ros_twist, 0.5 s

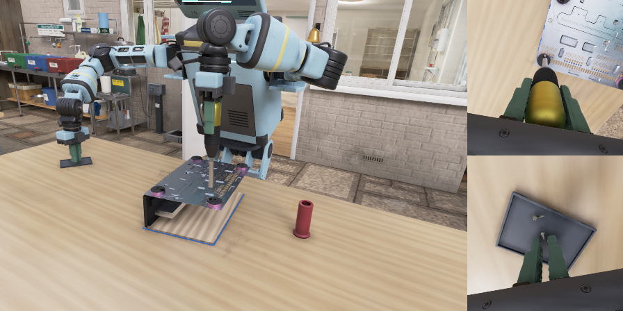R 427 -477 22, 0 0 -100, -100 -7 0, 9. L 576 238 306, 1 0 -100, -97 -23 -1, 36. Base. Camera 1147 571 480, -84 -41 -35, -45 89 5

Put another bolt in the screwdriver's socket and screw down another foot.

right_twist: {linear: {x: 0.000, y: 0.000, z: -0.013}, angular: {x: 0.00, y: 0.00, z: 0.00}}
right_gripper: {position: 0.010}
left_twist: {linear: {x: 0.000, y: 0.000, z: 0.000}, angular: {x: 0.00, y: 0.00, z: 0.00}}
left_gripper: {position: 0.000}
cmd_vel: {linear: {x: 0.000, y: 0.000}, angular: {z: 0.000}}
